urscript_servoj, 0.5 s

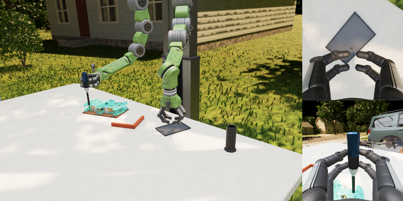R joints 9 -12 25 61 122 -57 -9, 595 -94 181, 80 61 2, 61 -80 1, 21, tips 19 -16 144, 18 21 146, -18 20 146, -18 -17 143. L joints 34 21 40 16 32 -103 -64, 472 463 57, -14 -7 -99, -45 89 0, 13, tips 18 15 131, 18 -14 130, -18 -14 131, -18 15 131. Torso joints 793. Base. Camera 1262 1208 550, -63 -70 -33, -73 68 -5
servoj([0.1543, -0.2136, 0.4342, 1.0587, 2.1309, -0.9977, -0.1566]) # right
rq_move(213) # right
set_thumb([0.019, -0.016, 0.144]) # right
set_index([0.018, 0.021, 0.146]) # right
set_middle([-0.018, 0.020, 0.146]) # right
set_ring([-0.018, -0.017, 0.143]) # right
servoj([0.5851, 0.3618, 0.6940, 0.2862, 0.5507, -1.8063, -1.1166]) # left
rq_move(229) # left
set_thumb([0.018, 0.015, 0.131]) # left
set_index([0.018, -0.014, 0.130]) # left
set_middle([-0.018, -0.014, 0.131]) # left
set_ring([-0.018, 0.015, 0.131]) # left
set_torso([0.793])
set_base([0.000, 0.000, 0.0000])

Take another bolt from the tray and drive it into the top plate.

servoj([0.1533, -0.2108, 0.4263, 1.0511, 2.1338, -0.9904, -0.1681]) # right
rq_move(243) # right
set_thumb([0.019, 0.005, 0.134]) # right
set_index([0.017, -0.017, 0.124]) # right
set_middle([-0.019, -0.017, 0.124]) # right
set_ring([-0.019, 0.018, 0.124]) # right
servoj([0.5843, 0.3656, 0.6912, 0.2846, 0.5503, -1.8060, -1.1158]) # left
set_middle([-0.018, -0.015, 0.131]) # left
set_base([0.000, 0.000, -0.0002])
